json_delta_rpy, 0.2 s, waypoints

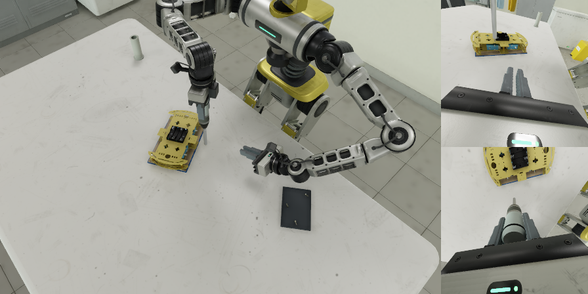R 432 59 1029, 0 0 -100, -84 -55 0, 35. L 345 163 850, 19 -93 -31, -98 -18 -6, 8. Base. Camera 858 651 1822, -38 -46 -80, -76 65 -1

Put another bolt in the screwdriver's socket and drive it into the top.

{"right": {"position": {"x": 48.5, "y": -12.5, "z": -9.0}, "rotation": {"roll": 0.4, "pitch": -0.3, "yaw": 0.0}, "grip": 0.22}, "left": {"position": {"x": 5.7, "y": 54.0, "z": -5.4}, "rotation": {"roll": 13.9, "pitch": 0.0, "yaw": -5.0}}, "base": {"forward": -0.1, "left": 0.0, "turn_left": 0.0}}
